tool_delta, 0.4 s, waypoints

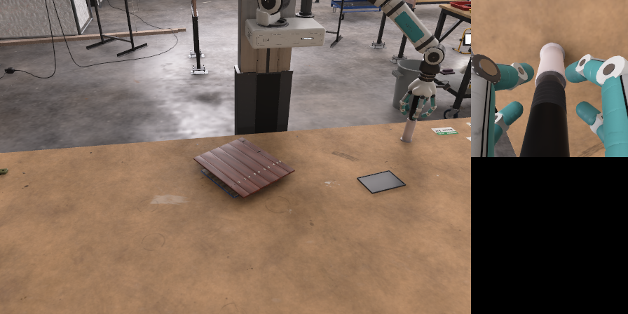R 755 724 1410, -3 100 4, -79 0 -61, 61, tips 0 -39 147, 37 -12 146, 23 31 147, -22 31 147, -37 -12 147. Base. Camera 864, 0 56 83, 100 0 0

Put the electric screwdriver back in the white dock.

R499500491500500500505t500498500i502499501m501502500r499502500l498499500 B500500500
